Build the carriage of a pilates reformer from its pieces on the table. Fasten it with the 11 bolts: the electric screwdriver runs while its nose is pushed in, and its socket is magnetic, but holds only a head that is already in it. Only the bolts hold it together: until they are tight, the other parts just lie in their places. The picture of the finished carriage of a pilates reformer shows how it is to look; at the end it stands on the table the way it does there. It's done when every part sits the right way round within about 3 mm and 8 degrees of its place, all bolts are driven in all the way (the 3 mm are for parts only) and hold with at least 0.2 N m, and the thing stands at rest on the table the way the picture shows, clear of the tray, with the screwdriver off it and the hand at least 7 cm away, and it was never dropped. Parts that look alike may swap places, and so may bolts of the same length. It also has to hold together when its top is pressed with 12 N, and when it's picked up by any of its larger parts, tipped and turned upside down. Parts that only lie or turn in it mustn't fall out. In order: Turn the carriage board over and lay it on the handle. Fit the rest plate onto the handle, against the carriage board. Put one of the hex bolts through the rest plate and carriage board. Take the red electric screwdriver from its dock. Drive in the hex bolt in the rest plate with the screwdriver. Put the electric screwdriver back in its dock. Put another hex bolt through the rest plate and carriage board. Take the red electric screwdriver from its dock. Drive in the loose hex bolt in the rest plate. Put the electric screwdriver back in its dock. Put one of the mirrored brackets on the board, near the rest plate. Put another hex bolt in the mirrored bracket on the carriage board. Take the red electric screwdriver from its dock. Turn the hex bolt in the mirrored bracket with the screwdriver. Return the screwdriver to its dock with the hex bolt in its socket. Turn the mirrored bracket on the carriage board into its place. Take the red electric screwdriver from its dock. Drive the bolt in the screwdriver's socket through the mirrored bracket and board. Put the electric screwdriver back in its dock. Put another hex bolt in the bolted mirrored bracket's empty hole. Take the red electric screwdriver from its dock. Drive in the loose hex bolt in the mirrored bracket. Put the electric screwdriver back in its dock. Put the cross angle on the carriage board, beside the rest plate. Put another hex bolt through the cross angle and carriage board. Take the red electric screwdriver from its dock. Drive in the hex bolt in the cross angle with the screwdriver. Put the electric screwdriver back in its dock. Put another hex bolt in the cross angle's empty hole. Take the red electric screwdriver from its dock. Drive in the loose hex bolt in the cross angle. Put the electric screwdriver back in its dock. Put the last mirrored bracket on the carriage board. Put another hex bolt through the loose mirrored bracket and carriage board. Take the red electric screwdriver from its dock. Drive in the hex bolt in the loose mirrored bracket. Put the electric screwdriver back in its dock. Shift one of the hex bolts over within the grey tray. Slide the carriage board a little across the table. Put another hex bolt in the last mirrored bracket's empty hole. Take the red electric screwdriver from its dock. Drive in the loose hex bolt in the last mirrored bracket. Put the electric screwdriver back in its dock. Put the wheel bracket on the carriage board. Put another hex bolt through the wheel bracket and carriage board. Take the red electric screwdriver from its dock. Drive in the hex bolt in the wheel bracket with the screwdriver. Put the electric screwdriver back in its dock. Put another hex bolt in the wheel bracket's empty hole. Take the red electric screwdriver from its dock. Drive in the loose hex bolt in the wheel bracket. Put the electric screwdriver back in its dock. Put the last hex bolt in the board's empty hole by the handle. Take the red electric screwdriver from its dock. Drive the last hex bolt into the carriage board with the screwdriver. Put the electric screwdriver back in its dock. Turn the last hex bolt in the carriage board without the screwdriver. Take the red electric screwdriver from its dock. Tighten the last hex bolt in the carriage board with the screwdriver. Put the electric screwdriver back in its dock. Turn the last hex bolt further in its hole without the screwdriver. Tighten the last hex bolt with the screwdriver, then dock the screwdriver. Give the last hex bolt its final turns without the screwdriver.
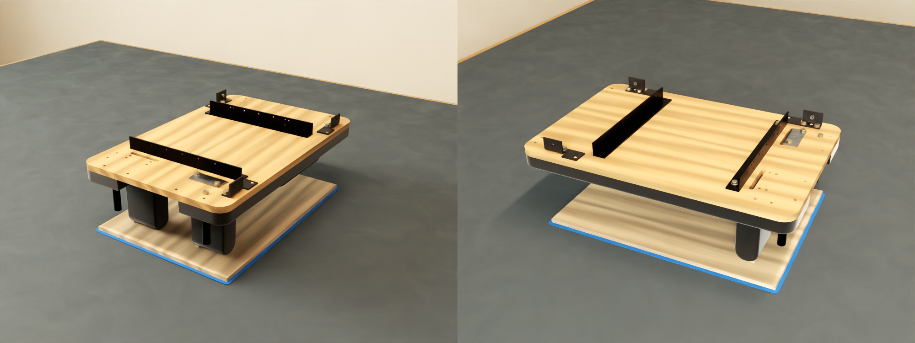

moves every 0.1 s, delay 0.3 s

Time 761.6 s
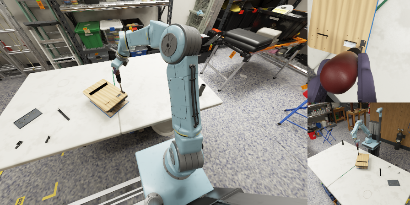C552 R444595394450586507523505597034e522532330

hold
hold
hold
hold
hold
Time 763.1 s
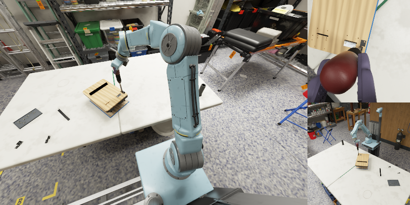C552 R444595394450586507523505597034e522532330

hold
hold
hold
hold
hold
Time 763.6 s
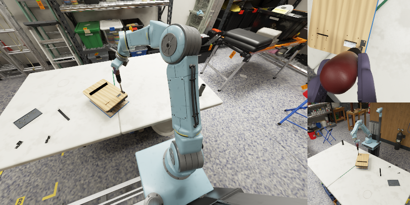C552 R444595394450586507523505597034e521532330

hold
hold
hold
hold
hold
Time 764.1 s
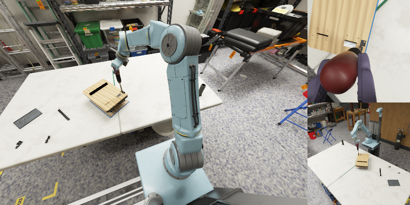C552 R444595394450586507523505597034e522532330

hold
hold
hold
hold
hold
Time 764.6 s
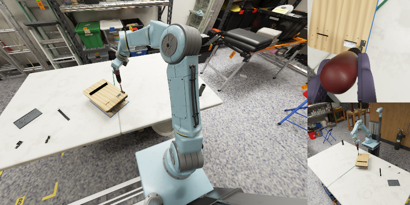C552 R444595394450586507523505597034e522532330

hold
hold
hold
hold
hold
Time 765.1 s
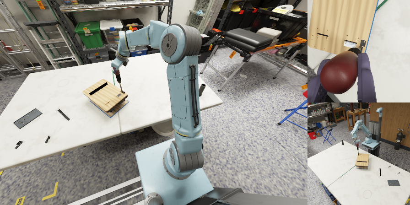C552 R444595394450586507523505597034e522532330

hold
hold
hold
hold
hold
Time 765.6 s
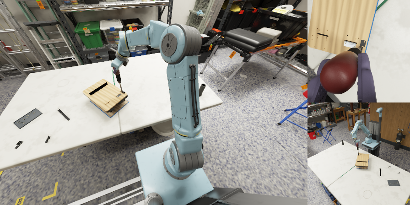C552 R444595394450586507523505597034e522532330

hold
hold
hold
hold
hold
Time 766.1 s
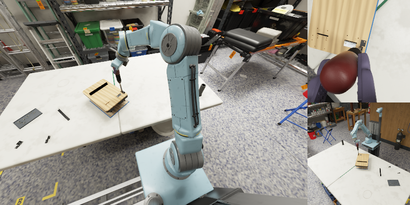C552 R444595394450586507523505597034e522532330

hold
hold
hold
hold
hold
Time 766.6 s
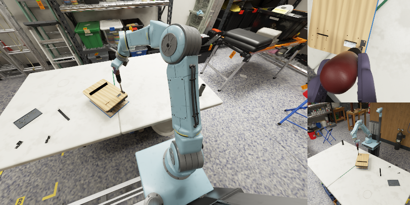C552 R444595394450586507523505597034e522532330

R500499499
R500500499
R501502499
R501503500
R501503500
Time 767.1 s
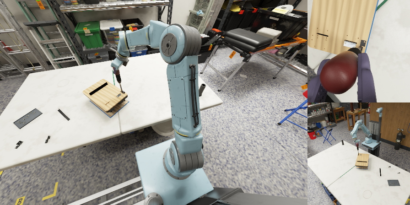C552 R443595394450586507523505597034e521532330

R501503499
R501504499
R500504500
R500505500499500499500
R500505499
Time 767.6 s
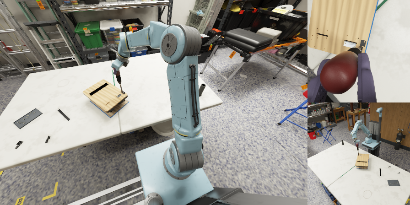C552 R444596394449586507523505597034e522532331

R500505499
R500505499
R500506499
hold
hold
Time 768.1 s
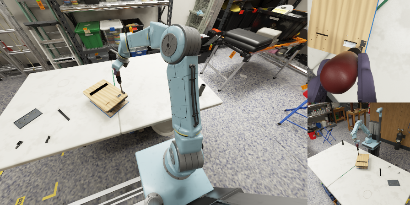C552 R444597394449586507523505597034e522533331

hold
hold
hold
hold
hold
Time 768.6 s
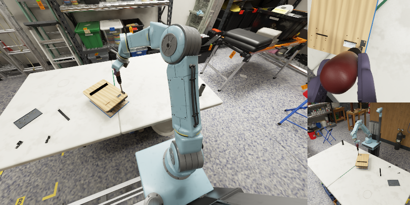C552 R444597394449586508523505597034e521532331

hold
hold
hold
hold
hold
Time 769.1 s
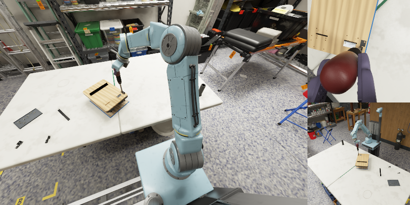C552 R444597394449586508523505597034e522532331

hold
hold
hold
hold
hold
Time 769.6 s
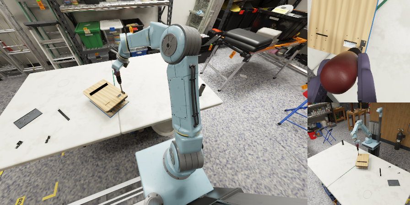C552 R444597394449586507523505597034e521532331

hold
R500503499
R500501499
R500500499
R499499499
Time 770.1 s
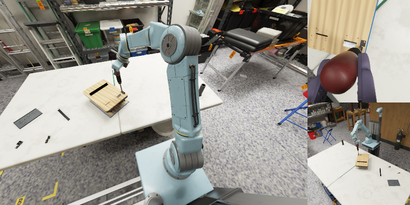C552 R444597394449586508523505597034e521532331

R500499499
R500499499
hold
R500499499
hold
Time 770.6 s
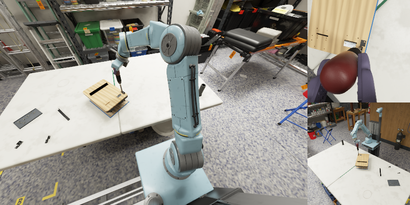C552 R444596394450586508523505597034e521532330

hold
R501499499
hold
hold
hold
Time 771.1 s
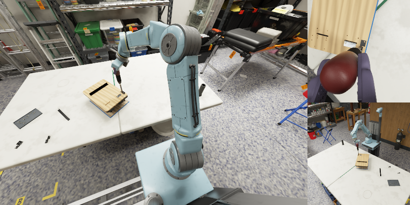C552 R444596394449586507523505597034e521532330

hold
hold
hold
hold
hold
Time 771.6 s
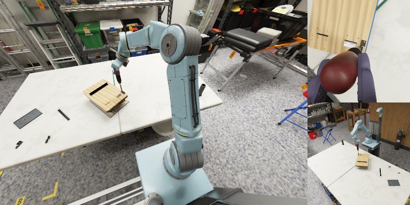C552 R444596394450586507523505597034e521532330

hold
hold
hold
hold
hold
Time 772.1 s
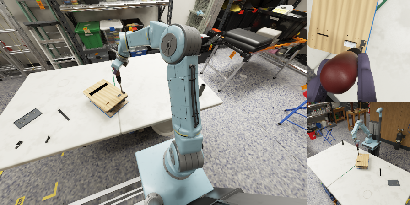C552 R444596393450586507523505597034e521532330

hold
hold
hold
hold
hold
